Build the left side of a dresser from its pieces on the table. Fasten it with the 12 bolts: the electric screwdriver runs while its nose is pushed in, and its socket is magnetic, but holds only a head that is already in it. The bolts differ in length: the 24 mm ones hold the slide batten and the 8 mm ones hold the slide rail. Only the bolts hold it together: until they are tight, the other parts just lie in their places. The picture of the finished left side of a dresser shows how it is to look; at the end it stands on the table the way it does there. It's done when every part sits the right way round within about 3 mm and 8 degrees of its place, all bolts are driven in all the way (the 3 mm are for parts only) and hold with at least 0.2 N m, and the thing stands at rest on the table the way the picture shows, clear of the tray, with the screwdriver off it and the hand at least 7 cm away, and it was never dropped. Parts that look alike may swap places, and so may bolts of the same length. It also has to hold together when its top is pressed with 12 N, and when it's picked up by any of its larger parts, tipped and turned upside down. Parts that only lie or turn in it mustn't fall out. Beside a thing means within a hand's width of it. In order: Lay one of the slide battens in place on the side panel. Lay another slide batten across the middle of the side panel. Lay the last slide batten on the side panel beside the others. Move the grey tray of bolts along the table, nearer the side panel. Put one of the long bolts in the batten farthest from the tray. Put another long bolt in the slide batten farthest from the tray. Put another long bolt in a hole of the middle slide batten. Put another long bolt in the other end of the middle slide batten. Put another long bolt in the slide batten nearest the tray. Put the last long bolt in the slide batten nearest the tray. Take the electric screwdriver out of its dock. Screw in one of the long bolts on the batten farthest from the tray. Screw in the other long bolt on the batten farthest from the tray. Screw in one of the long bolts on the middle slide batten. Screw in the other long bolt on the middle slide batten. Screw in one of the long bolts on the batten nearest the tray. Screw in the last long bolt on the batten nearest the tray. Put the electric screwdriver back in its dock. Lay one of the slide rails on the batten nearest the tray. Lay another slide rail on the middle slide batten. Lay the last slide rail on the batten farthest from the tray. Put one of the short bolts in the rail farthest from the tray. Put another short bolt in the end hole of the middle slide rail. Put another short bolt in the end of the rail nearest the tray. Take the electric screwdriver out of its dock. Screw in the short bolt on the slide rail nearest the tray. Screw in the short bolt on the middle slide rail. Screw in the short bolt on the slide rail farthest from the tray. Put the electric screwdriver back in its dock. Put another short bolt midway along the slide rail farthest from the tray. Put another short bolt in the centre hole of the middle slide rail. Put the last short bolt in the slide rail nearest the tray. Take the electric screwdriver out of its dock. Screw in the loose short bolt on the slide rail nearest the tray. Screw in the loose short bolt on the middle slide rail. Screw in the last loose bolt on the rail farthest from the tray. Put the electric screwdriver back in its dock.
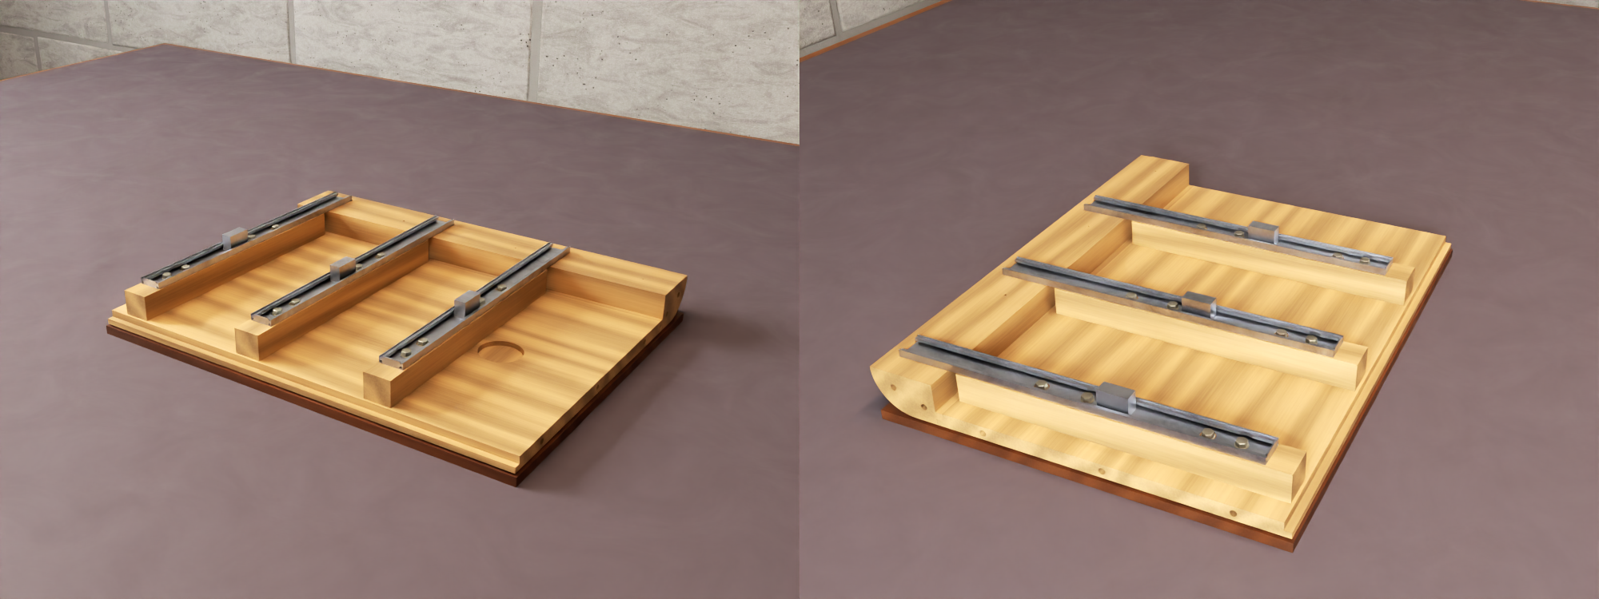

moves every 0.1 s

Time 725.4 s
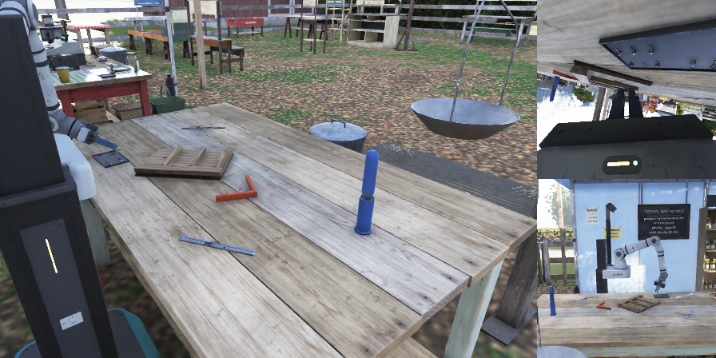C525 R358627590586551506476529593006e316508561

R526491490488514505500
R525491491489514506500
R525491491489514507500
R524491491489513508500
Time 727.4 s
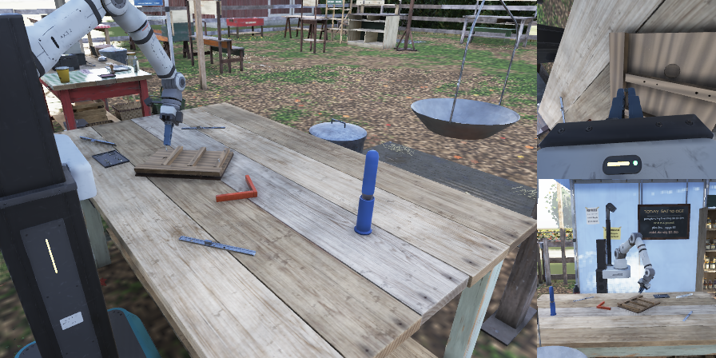C525 R410619576488587453496547588006e388498550

R525504500513506512500
R526505500514506511500
R526506500515506509500
R526505499516506507500
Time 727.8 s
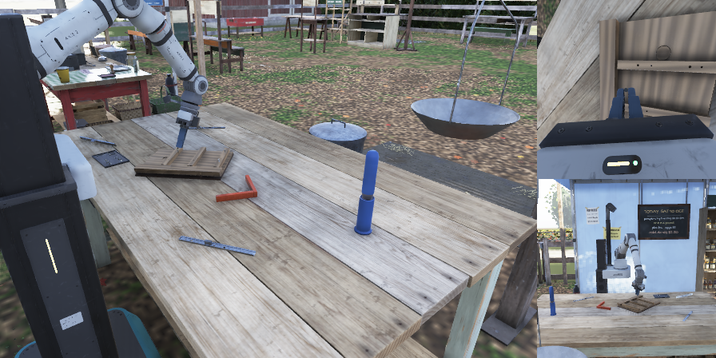C525 R421622576470591473499528596006e401499543

R526506499517505506500
R524507499516504505500
R519507500513504503500
R513507500509503501500
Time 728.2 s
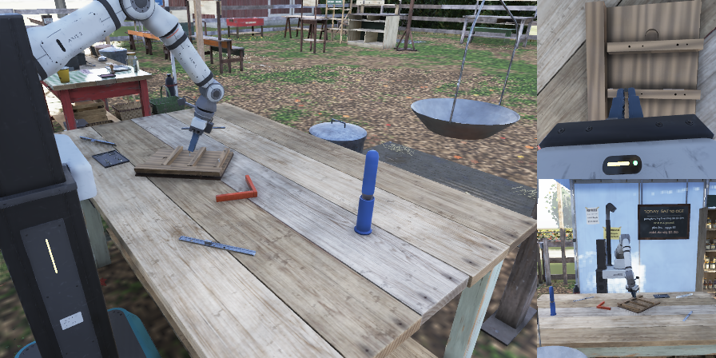C525 R431624576461592497504505600006e410500535

R507506500505501500500
R503504500502500500500
R501502501
hold
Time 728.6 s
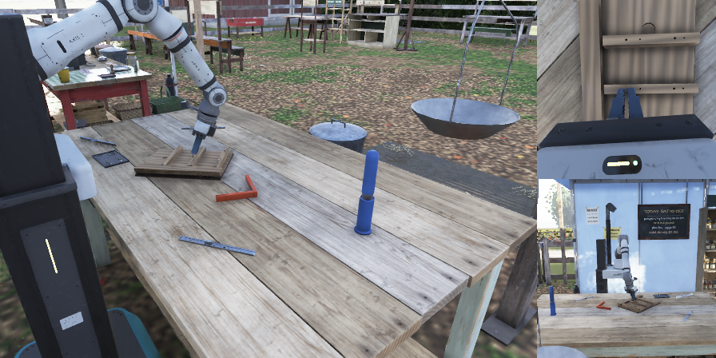C525 R433626576461592502505500600006e412501534

hold
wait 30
R500501500
R500502500499500500500
R500504500498500500500
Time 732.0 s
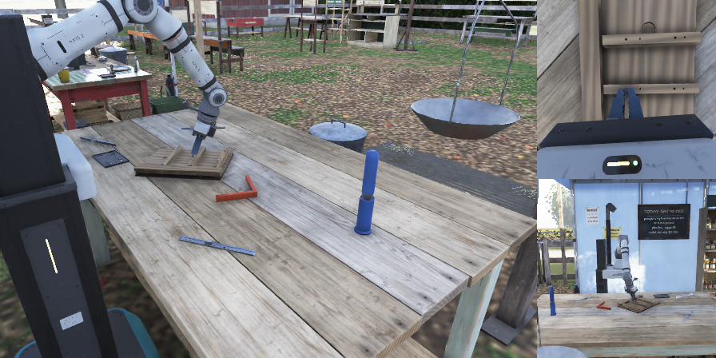C525 R433627576461592501505501600006e412502534

R500505500498500500500
R500505499
R500505499499500500500
R500505500
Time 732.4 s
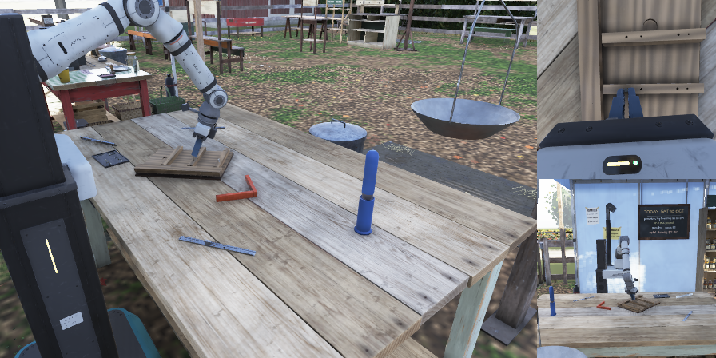C525 R434629575461592499505503600006e413504535

R500505500
R500505500
R500505500
R500505500
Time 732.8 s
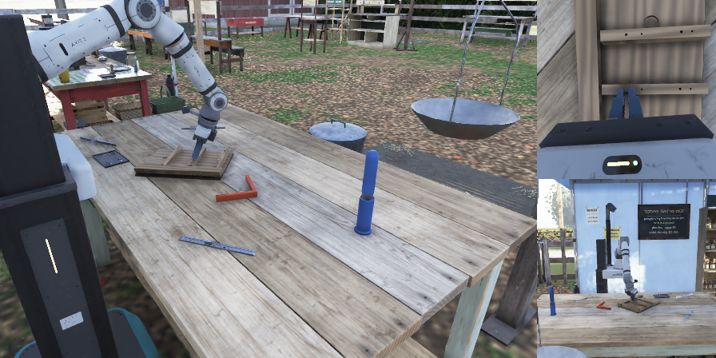C525 R434631576461592499505504600006e413506536

R500505500
R500504500
hold
hold
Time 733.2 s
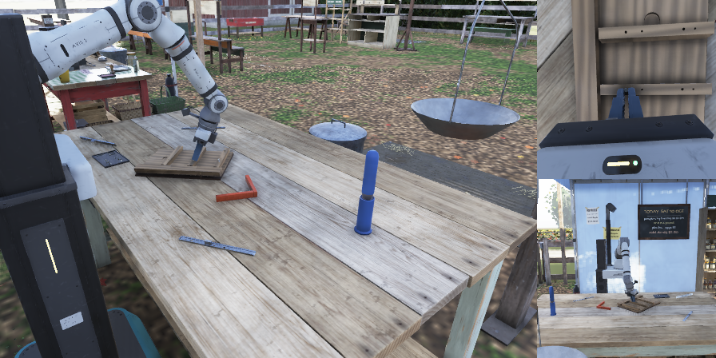C525 R434633576461592499505504600006e413507536

hold
hold
R500500500
hold
R500500500500500500514
R500500500500500500507
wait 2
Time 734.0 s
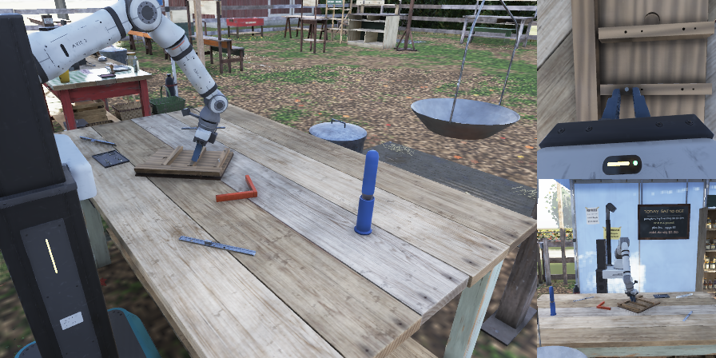C525 R434633576461592499505504600020e413507536

hold
hold
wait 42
R500498500
R500495499
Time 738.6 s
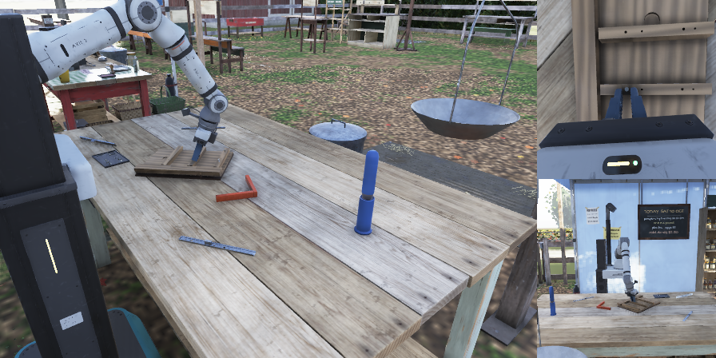C525 R434633576461592499505504600013e413507536

R498491499499500500500
R496488501497499500512
R490487503493498498500
R484487503489498497500
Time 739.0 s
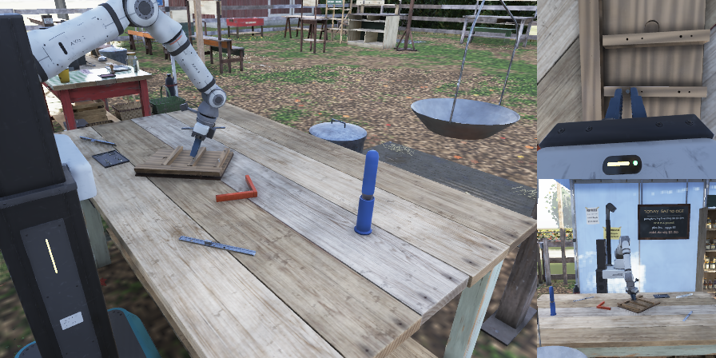C525 R431628576462592493504509600015e411503537

R479489503487497495500
R476492503485495494500
R474494504484495492500
R474494505484495490500
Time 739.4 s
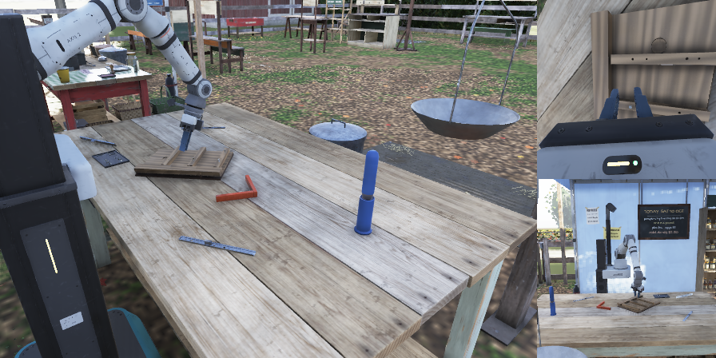C525 R422624577472592472500530596025e400501545

R474494506486494488500
R475495506487494487500
R476495506489494486500
R477496506490493486500
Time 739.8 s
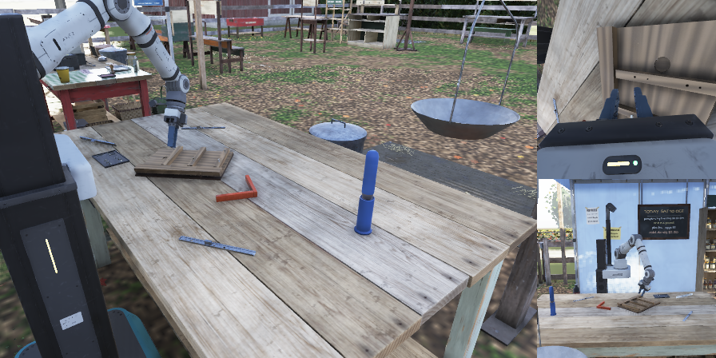C525 R412622580490588454499546589025e387501553

R477496506491493485500
R477497506493493484500
R477497507495492484500
R476498508497491484500
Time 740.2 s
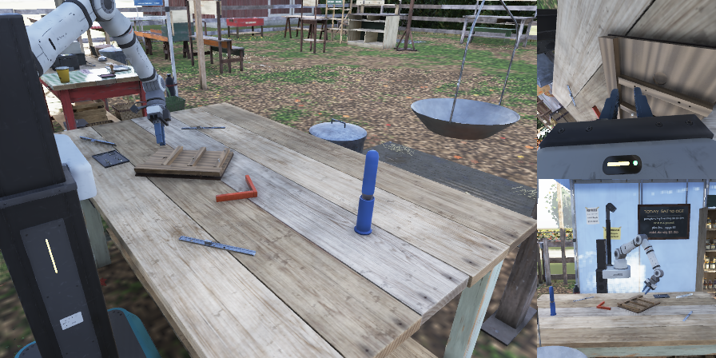C525 R401621583519581444502557582025e372501559

R475499508499491483500
R476499509500491483500
R476499510502490484500
R477499510503490485500
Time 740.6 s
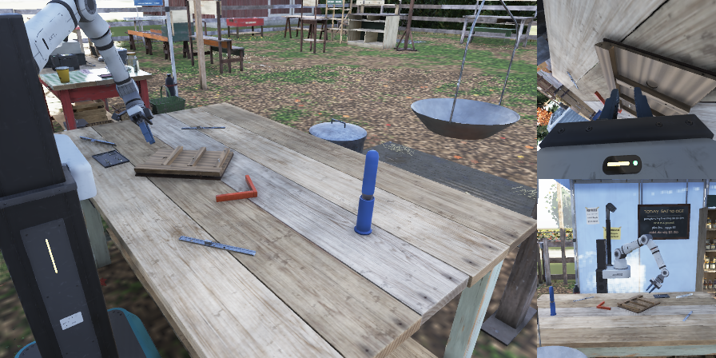C525 R392620586543573447505556583025e357502563

R477500510505489486500
R476502510506489486500
R476503511508489487500
R476504512509488488500
